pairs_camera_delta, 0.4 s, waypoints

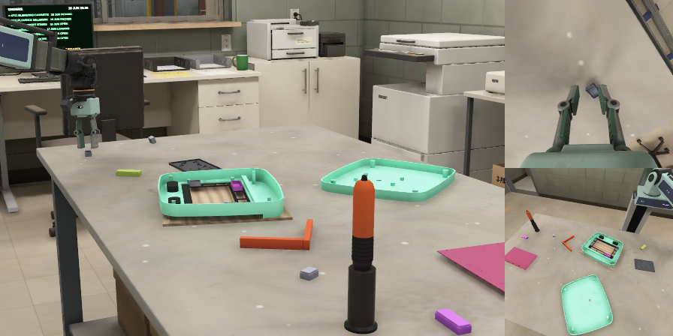R -491 -74 2187, 4 99 14, -95 0 33, 34. Base. Camera 473, -1 -97 -23

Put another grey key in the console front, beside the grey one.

position x=-2 y=-1 z=+8 rotation rx=+3.5 ry=-29.6 rz=-3.7
